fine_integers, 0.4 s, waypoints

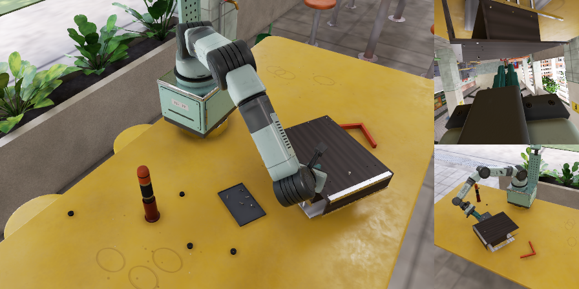R 519 -175 198, -5 86 -50, -100 -6 -2, 6. Camera 673 -879 911, -42 60 -68, 82 57 0
51914,-17483,19787,-16467,15326,9306,618

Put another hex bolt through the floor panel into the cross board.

55340,-15233,19889,-12995,14907,9350,18
